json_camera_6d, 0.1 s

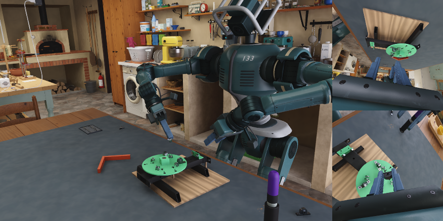R 14 97 1070, 43 86 -29, -4 -30 -95, 21. L 161 104 970, -43 53 73, -82 12 -56, 38. Base. Camera 584, -5 -96 -28
{"right": {"position": [0.014, 0.097, 1.070], "rotation": [0.901, -0.425, 0.090, -0.044, -0.296, -0.954], "gripper": 0.021}, "left": {"position": [0.161, 0.104, 0.970], "rotation": [0.381, 0.841, -0.383, -0.821, 0.116, -0.559], "gripper": 0.038}, "base": [0.000, 0.000, 0.000]}

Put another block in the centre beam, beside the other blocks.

{"right": {"position": [-0.003, 0.108, 1.070], "rotation": [0.896, -0.390, -0.213, -0.262, -0.077, -0.962], "gripper": 0.000}, "left": {"position": [0.212, 0.120, 0.949], "rotation": [0.363, 0.772, -0.522, -0.862, 0.065, -0.502], "gripper": 0.038}, "base": [0.000, 0.000, 0.000]}
